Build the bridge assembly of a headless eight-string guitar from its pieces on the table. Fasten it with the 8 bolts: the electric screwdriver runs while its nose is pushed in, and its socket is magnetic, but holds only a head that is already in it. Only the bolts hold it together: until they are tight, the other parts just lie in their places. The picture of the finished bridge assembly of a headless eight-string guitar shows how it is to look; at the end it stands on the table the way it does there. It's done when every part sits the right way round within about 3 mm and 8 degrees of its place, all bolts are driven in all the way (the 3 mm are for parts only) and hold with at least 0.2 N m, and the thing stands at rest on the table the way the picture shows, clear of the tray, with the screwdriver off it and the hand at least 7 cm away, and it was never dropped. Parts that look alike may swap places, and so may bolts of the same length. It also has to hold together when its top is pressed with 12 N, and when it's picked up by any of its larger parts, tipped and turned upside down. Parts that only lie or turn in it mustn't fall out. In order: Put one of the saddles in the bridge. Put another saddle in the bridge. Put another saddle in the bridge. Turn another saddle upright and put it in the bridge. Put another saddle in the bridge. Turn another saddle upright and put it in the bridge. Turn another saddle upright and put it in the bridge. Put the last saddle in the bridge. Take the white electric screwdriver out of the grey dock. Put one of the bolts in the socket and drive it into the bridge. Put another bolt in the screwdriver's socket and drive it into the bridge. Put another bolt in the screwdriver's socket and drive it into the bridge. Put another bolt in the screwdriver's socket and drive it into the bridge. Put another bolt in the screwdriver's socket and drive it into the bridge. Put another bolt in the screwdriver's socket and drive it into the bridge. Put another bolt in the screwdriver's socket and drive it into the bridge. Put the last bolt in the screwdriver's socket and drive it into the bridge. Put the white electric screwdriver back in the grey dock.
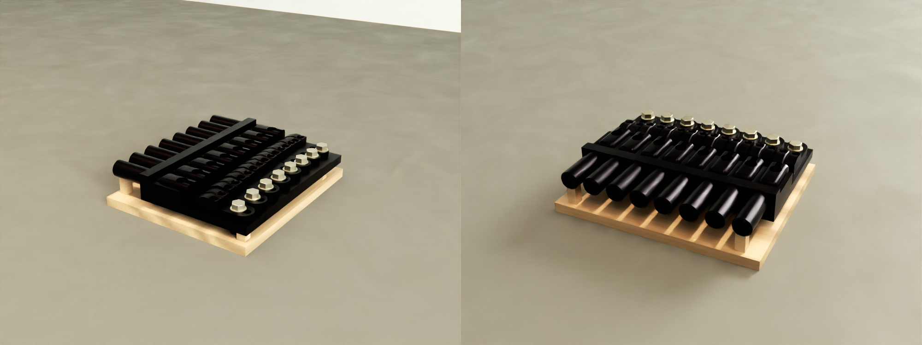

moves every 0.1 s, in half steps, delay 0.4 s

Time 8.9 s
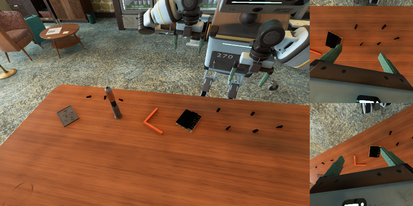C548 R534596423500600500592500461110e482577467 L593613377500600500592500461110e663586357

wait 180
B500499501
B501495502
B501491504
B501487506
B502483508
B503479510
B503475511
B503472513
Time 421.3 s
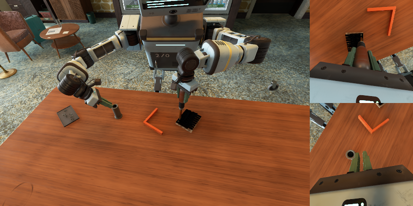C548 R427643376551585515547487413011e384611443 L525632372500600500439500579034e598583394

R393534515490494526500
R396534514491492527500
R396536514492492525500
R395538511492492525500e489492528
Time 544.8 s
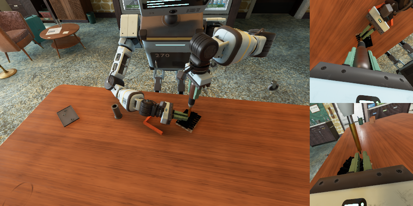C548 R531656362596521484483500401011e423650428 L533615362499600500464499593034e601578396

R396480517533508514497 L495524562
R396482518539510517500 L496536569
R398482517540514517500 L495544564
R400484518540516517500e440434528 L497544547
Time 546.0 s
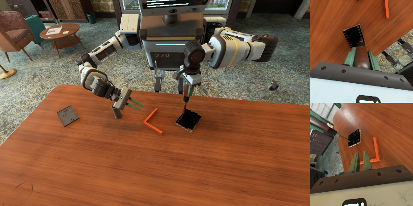C548 R470645373581556486454549426012e385621446 L532630381499600500464499593034e607584397

R392500517530528521500
R392506517530530521500
R392512517528532520500
R394518517525534521500
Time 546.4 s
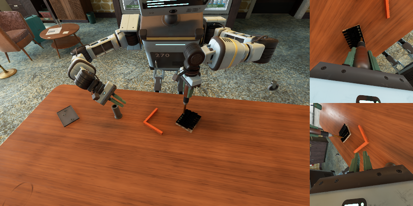C548 R445642377568573488431557454012e378611455 L532632380499600500464499593034e607585396

R394522517524534523500
R394526517523534522500
R394530517523536522500
R396532518520538523500
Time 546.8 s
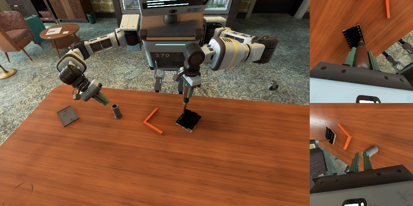C548 R421644380553584491416552484012e376607461 L532632380499600500464499593034e607585396

R396532517517538524500e496490513
R396532518515538525500
R396528517515538525500
R396528518513538524500
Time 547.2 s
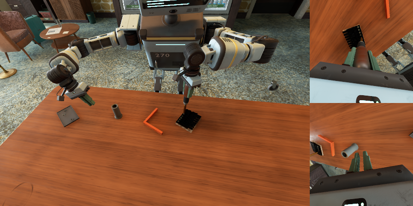C548 R398650384537593494409537515012e375606464 L532632380499600500464499593034e607585396

R394530517510538525500
R396534518507534521500
R399542516505530518500
R413550514502522514500
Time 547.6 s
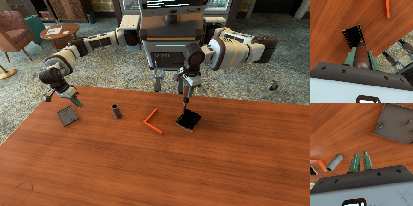C548 R376656387519598497412518545012e374605466 L532632380499600500464499593034e607585396

R430558511502512510500
R452556508502506505500
R475548501
R492536498
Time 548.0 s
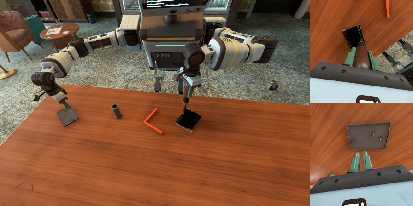C548 R354664391504600499425503565012e374607465 L532632380499600500464499593034e607585396

R500526500
R500516500
R501512498
R501510498
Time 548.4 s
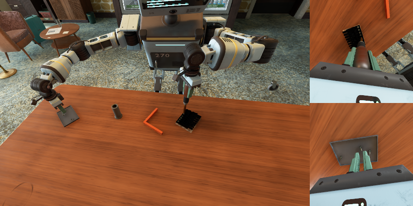C548 R345674392501600500428500569012e376610462 L532632380499600500464499593034e607585396

hold
R500504500
hold
hold
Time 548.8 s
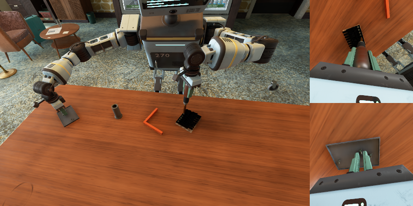C548 R345679392501600500427500569012e376612461 L532632380499600500464499593034e607585396

hold
hold
hold
hold
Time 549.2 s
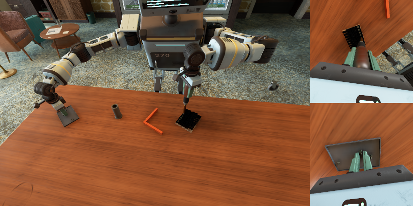C548 R345679392501600500427500569012e376612461 L532632380499600500464499593034e607585396

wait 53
R500500500499500502488
L500500500
R499500502500500500500
L500502500
L497502501
L499502502
L500500500
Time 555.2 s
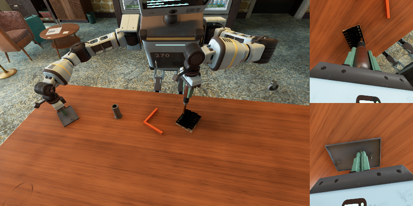C548 R345679392500600500427500569003e376612462 L532632380499600500464499593034e607585396

L502500501500510500500
L502500501500526500500
L500500500500534500500
L498498499500536500500
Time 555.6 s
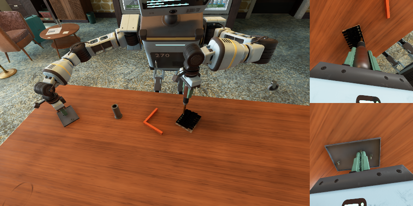C548 R345679392500600500427500569003e376612462 L532633381499600500464499593034e607585396

L498498499500538500500
L498498499500538500500
L500500500500536500500
L502500501500538500500e502498501
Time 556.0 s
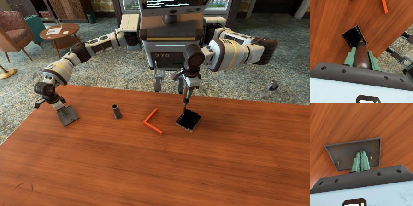C548 R345679392500600500427500569003e376612462 L532633380499600500486499599034e607586396

L502500501500538500500
L500498500500536500500
L500500500500526500500
L500498500498512499500
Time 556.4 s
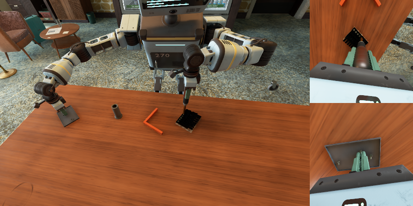C548 R345679392500600500427500569003e376611462 L532633380499600501514499599034e607587396

hold
hold
hold
hold
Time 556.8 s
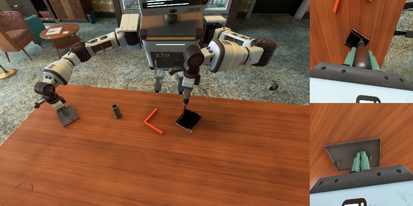C548 R345679392500600500427500569003e376611462 L532634380499600501533500595034e607588396

hold
hold
hold
hold
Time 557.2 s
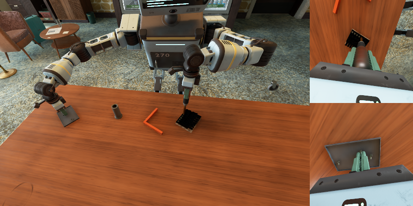C548 R345679392500600500427500569003e376611462 L532634380499600500533500595034e607588396

hold
hold
hold
hold
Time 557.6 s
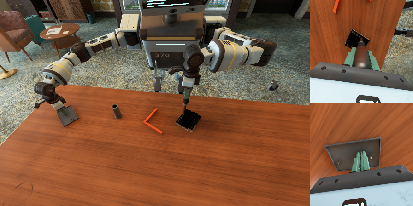C548 R345679392500600500427500569003e376611462 L532634380499600500532500595034e607588396

hold
hold
hold
hold
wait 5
